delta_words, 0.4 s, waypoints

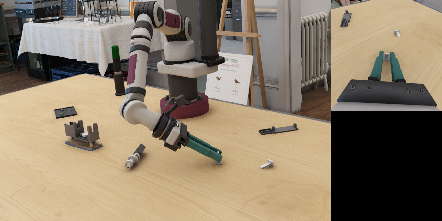R 87 481 1106, 83 56 -4, -5 1 -100, 19. Camera 505, -3 30 95, 100 9 0

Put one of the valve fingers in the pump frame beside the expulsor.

R right 3 up 4 away 1 tipaway 2 tipleft 29
